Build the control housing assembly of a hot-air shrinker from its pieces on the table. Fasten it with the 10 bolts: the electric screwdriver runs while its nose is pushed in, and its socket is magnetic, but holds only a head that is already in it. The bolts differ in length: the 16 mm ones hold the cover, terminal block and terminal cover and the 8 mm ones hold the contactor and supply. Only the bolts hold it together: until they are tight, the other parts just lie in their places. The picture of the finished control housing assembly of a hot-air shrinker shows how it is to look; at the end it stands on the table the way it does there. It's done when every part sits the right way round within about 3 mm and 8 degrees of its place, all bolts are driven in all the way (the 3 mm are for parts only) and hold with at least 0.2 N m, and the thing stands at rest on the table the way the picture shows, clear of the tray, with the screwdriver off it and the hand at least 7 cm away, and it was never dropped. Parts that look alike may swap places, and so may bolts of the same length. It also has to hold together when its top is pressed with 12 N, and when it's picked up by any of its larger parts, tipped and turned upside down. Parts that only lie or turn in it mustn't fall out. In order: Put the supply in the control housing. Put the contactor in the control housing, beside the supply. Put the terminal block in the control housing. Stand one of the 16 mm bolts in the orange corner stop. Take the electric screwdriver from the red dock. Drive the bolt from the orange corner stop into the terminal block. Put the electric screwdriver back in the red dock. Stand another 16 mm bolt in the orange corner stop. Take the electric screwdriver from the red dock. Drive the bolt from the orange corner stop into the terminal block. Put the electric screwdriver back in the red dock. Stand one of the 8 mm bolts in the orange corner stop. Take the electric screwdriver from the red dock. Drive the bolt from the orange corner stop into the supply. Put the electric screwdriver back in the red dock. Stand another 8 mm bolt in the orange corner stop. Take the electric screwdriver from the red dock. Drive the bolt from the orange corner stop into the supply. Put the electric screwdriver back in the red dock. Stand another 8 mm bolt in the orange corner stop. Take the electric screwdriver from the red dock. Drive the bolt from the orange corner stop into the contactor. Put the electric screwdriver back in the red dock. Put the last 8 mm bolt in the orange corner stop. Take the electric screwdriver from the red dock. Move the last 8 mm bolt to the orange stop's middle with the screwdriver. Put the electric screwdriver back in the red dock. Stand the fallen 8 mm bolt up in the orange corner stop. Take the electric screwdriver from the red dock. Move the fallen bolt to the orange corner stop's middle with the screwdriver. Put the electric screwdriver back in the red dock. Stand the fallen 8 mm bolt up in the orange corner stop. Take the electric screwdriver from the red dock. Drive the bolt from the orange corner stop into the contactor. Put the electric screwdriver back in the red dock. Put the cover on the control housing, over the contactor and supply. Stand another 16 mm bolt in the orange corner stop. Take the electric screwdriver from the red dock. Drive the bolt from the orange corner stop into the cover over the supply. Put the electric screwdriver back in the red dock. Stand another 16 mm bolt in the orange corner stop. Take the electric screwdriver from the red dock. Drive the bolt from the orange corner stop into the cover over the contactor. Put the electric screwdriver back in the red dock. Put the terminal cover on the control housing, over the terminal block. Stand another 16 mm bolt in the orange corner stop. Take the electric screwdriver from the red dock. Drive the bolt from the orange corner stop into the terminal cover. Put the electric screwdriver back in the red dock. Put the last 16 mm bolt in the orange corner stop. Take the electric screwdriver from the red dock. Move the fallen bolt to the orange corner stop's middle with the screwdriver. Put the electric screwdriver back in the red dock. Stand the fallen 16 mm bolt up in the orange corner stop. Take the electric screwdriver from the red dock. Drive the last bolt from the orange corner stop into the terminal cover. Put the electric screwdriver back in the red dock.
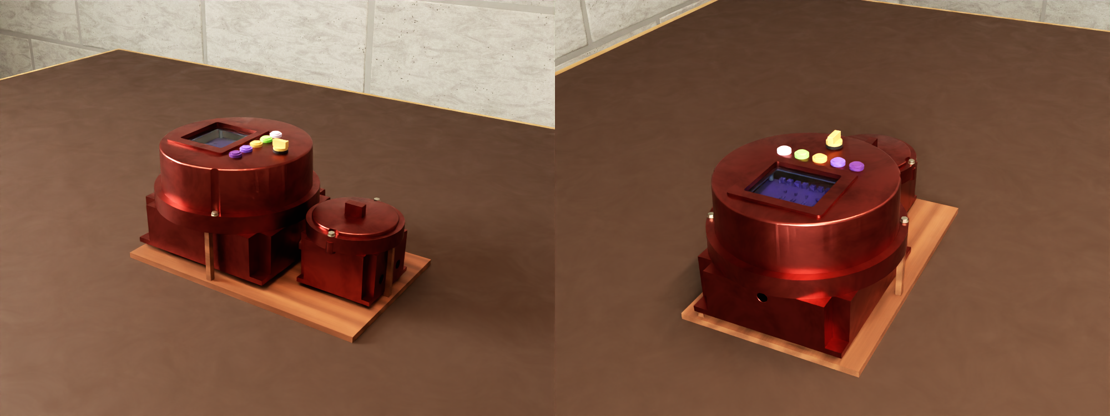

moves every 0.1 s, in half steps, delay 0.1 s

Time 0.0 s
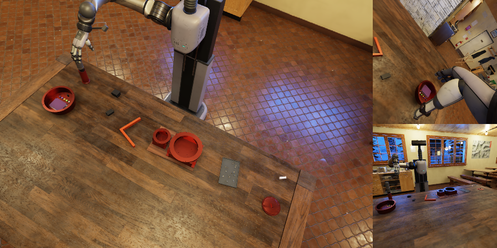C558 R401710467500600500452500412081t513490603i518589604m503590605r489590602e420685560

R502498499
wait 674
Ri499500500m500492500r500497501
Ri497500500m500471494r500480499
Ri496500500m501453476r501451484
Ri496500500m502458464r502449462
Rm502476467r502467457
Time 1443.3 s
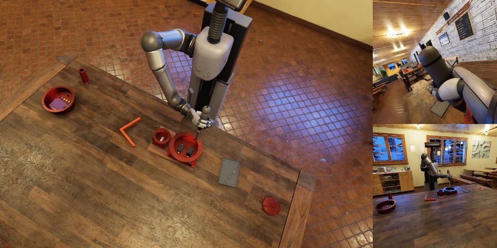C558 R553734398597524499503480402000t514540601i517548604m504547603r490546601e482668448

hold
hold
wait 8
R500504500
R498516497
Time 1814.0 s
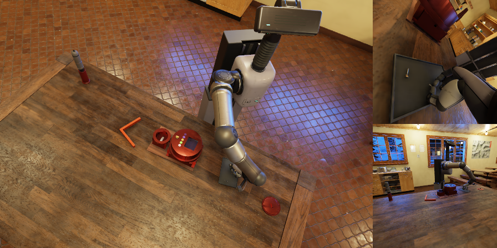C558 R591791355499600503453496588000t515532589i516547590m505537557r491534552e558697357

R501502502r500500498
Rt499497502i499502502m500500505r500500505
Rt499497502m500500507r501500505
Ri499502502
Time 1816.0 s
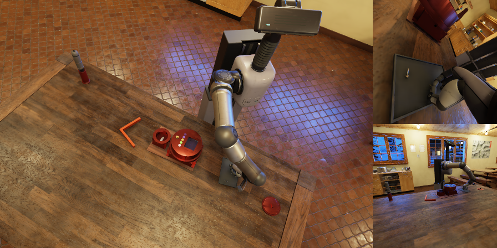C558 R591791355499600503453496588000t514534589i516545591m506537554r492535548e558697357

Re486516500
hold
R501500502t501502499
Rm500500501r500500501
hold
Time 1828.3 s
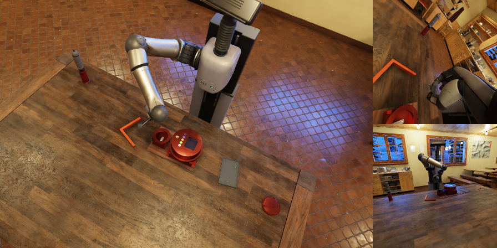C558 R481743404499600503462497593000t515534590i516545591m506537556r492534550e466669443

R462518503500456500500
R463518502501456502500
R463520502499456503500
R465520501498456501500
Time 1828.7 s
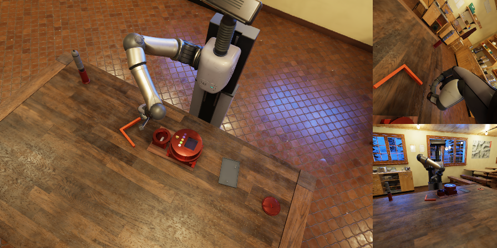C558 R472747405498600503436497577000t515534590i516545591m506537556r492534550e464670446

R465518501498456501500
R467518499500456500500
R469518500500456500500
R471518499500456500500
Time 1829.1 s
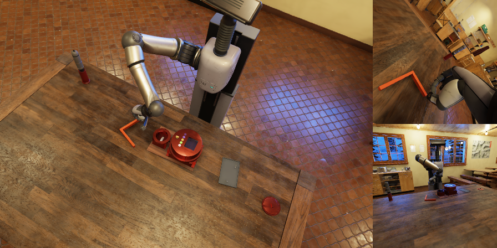C558 R465751405497600502417497556000t515534590i516545591m506537556r492534550e461671451

R471518499500454500500
R471518499498454501500
R473518498498456501500
R476518499498456501500
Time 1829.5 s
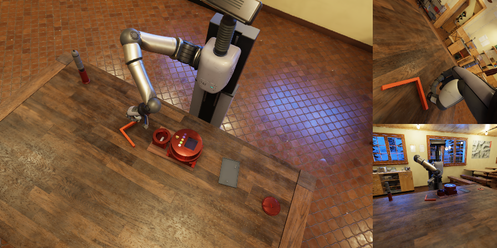C558 R460755405497600501405497531000t515534590i516545591m506537556r492534550e459672456

R477518498501456502500
R477518498501456502500
R478518495500456500500t499502499
R479518497500456500500
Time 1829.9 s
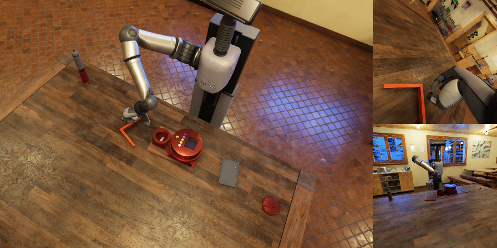C558 R455758405496600501400496503000t515534590i516545591m506537556r492534550e457674462

R483518499500456500500
R483516499498456501500
R483516499498456501500
R484516501500456500500t501501499
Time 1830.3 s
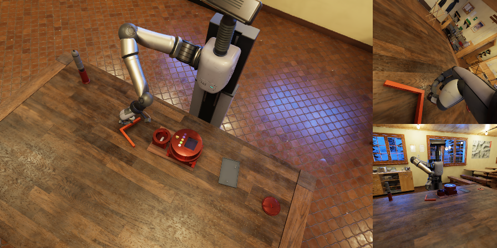C558 R451762404496600500403496476000t514535590i516545591m506537556r492534550e455676469

R484518501500456500500
R486518500500456500500
R487518501500456500500e493526546
R489518502500456500500
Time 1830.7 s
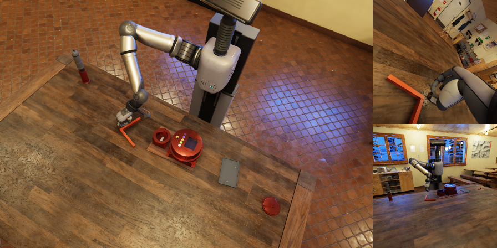C558 R448765405497600499413497450000t514534590i516545591m506537556r492534550e454679477

R489518505498456501500
R492518505498456501500
R492518505500456500500
R493518507500456500500
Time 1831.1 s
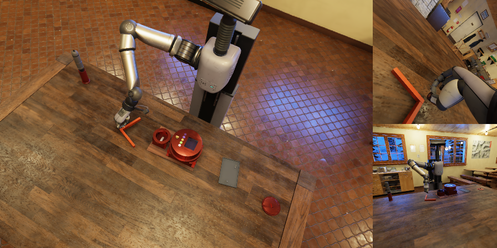C558 R446768405497600497430496428000t514534590i516545591m506537556r492534550e454683485

R493518507500456500500
R494518509500456500500
R495518510500456500500
R496518512500456500500
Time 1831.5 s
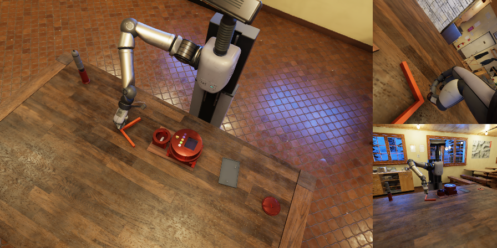C558 R444772407498600497453496412000t514534590i516545591m506537556r492534550e454682486

R494518513500458500500
R494518513500458500500
R496520512500464500500
R496522509500474500500
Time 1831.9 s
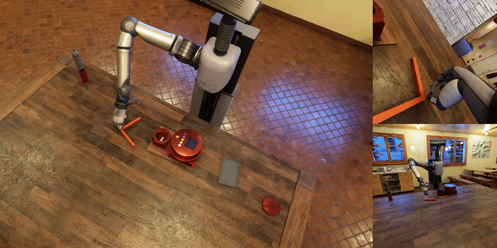C558 R443775409499600496475496403000t514534590i516545591m506537556r492534550e455679484

R500528507500486500500
R501532502500494500500
R503528501
hold
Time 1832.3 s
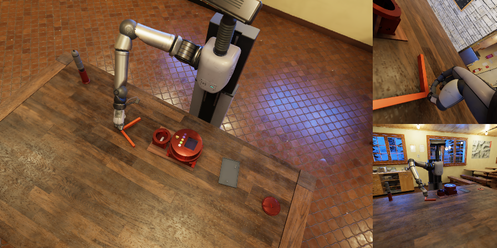C558 R442781410499600496490496401000t514534590i516545591m506537556r492534550e454681482

R502504499500500500500
hold
hold
hold
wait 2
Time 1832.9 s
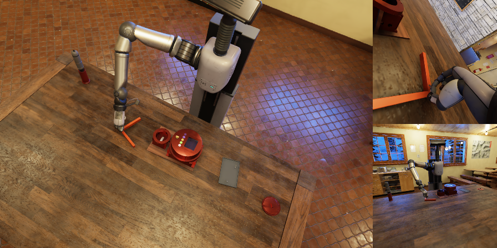C558 R442783410500600496490496401000t514534590i516545591m506537556r492534550e453684482

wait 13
Rt500502500
hold
hold
hold
hold
hold
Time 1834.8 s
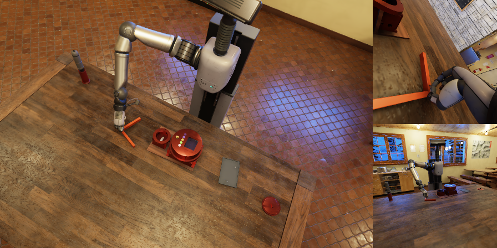C558 R442783410500600496490496401000t514535590i516545591m506537556r492534550e453684482

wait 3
R502500499
R502506499
R502510499500498500500
R502512499
R502512499
R502510499
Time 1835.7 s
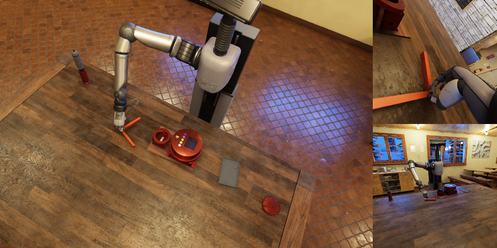C558 R442784410500600496491496400000t514535590i516545591m506537556r492534550e453685482

R500508500
R500508500
R502506499
R502504499
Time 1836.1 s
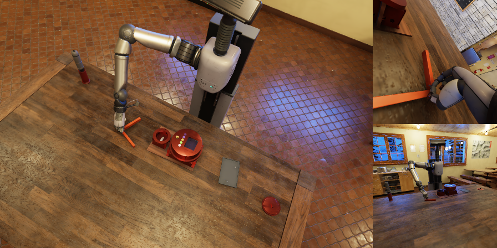C558 R442786410500600496491496400000t514535590i516545591m506537556r492534550e452687482

R502504499
R502504499
R502498499
hold
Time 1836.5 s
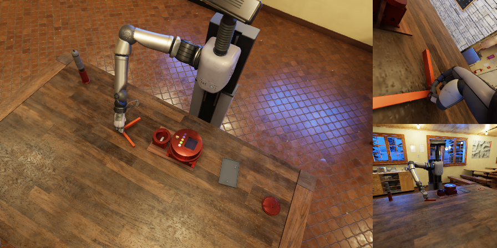C558 R442787410500600496491496400000t514535590i516545591m506537556r492534550e452688482

hold
hold
hold
hold
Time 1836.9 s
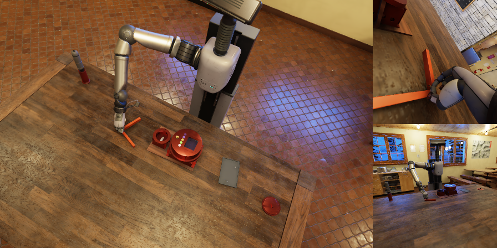C558 R442787410500600496491496400000t514535590i516545591m506537556r492534550e452688482

hold
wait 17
Rt500501500i500499500
Rt500499500i500501500
Rt500498500i500502500
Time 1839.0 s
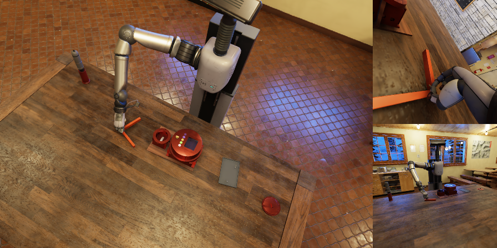C558 R442787410500600496491496400000t514535590i516545591m506537556r492534550e452688482

hold
Rt500498500i500501500m500500502r500500501
Rr500500502
hold
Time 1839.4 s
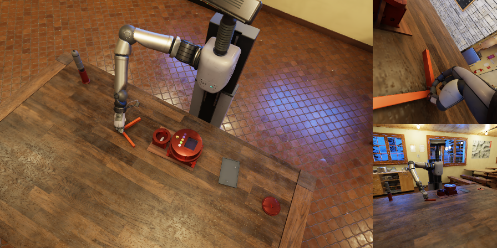C558 R442787410500600496491496400000t514533590i516547591m506537557r492534550e452688482

R504498500
hold
R504500500m500500501
R504500500m500500502r500499502
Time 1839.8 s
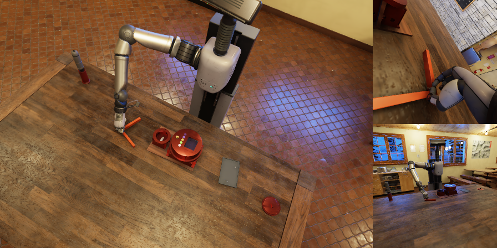C558 R442787410500600496491496400000t514532590i516547591m506537558r492534552e452688482

Rm500500503
R504500500
Rt500499501r500500501
hold
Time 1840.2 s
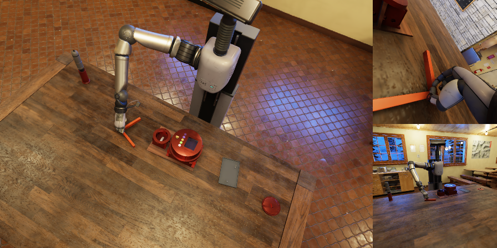C558 R443787410500600496491496400000t514532590i516547591m506536561r492534554e452688482

R503498501
hold
R504498500
Rt501499501
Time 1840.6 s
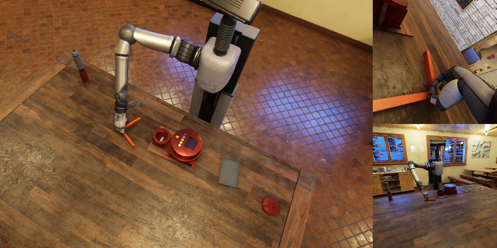C558 R443787410500600496491496400000t514532590i516547591m506536561r492534554e452688482

R503498501m499500501r500500501
hold
Rt500505500i500496501m500500501
Ri500496500
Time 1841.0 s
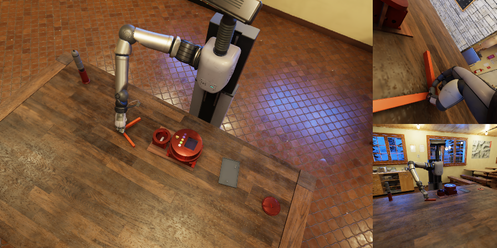C558 R443787410500600496491496400000t515532591i516547591m505536562r492534555e452688482

Ri500496500
Rt500502498i501498498r500500499
R502500499m500500498r500500498
Rt500503498i501497498m500500497r500500497
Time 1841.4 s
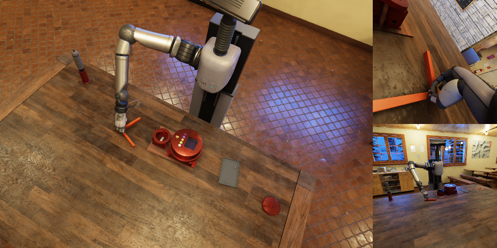C558 R443787410500600496491496400000t515535591i516544592m506536562r492534555e452688482

Rr500500498
Rt500501500i500499500m499500500r500501500
Rt500498500i500502500m500500502r500500502
Rt500496500i499504500m500500503r500500503
hold
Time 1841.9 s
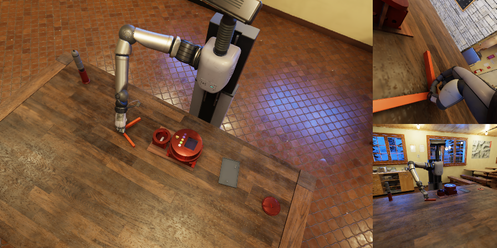C558 R443787410500600496491496400000t515535591i516545592m505536560r492534553e452688482

hold
Rt500496500i500503500
Ri500502500
hold
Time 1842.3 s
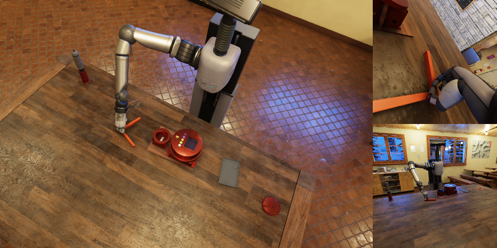C558 R443787410500600496491496400000t515531590i516548591m505536562r492534556e452688482

Rt500498500
Rt499497500i499502500
Rt500498500
R502496499
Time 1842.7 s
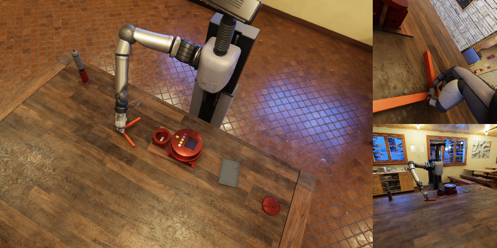C558 R443787410500600496491496400003t515528590i515550591m505536562r492534556e452688482

R504490500
R504484500t500501500
R500478500
R493474500
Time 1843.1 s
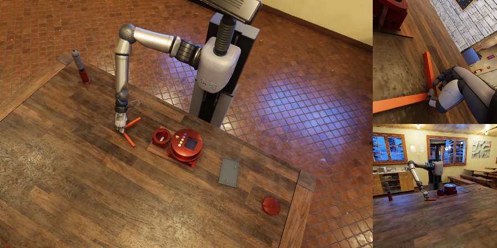C558 R444786410500600496491496400004t515527590i515552591m505536562r492534556e452687482

R490472499
R491476501
R496484500
R498492501
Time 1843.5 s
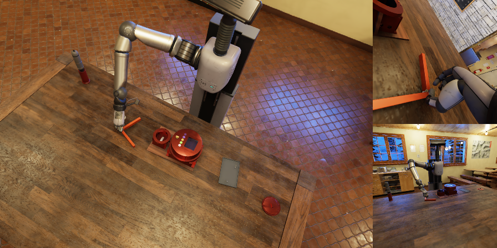C558 R442781410500600496491496400003t515528590i515552591m505536562r492534556e453682481

hold
hold
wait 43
Rt500497504i499504505m500500504r500500501
Rt500487511i498515512m499502516r500499511
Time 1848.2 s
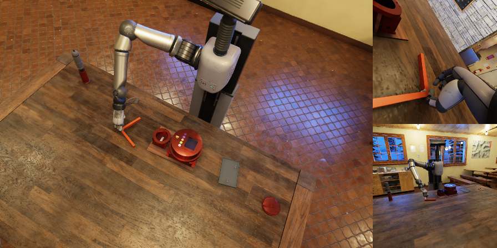C558 R442780410500600496491496400004t515528590i515552592m505536562r492534556e454681481

Rt500474514i499528513m498519535r499506531
Rt499468510i501531507m497546538r498537545
Ri504521501m499545526r498552535
Rt498486499i504509499m500532508
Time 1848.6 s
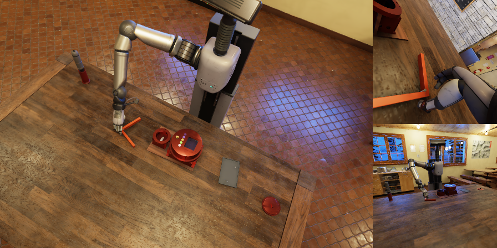C558 R442780410500600496491496400062t514499605i514584605m503564603r490550597e454681481

Rt499494498i503503499m501517500
Rr500512498
hold
hold
